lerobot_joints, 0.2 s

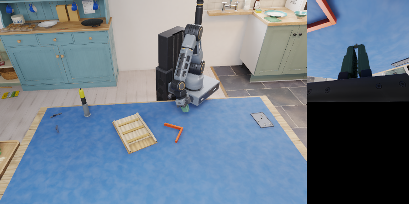R joints 74 15 131 30 41 67, 208 -295 138, 29 13 -95, -28 96 4, 6. Torso joints 475. Base. Camera 861 -1249 1085, -56 56 -61, 72 69 -3
{"j1.pos": 73.7, "j2.pos": 14.6, "j3.pos": 131.0, "j4.pos": 29.9, "j5.pos": 40.6, "j6.pos": 67.3, "grip.pos": 7, "t1.pos": 475.0, "forward.pos": 0.0, "left.pos": 0.0, "turn_left.pos": 0.0}

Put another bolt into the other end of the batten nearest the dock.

{"j1.pos": 78.4, "j2.pos": 18.1, "j3.pos": 125.1, "j4.pos": 21.0, "j5.pos": 41.9, "j6.pos": 70.9, "grip.pos": 0, "t1.pos": 474.9, "forward.pos": 0.2, "left.pos": 0.0, "turn_left.pos": 0.0}
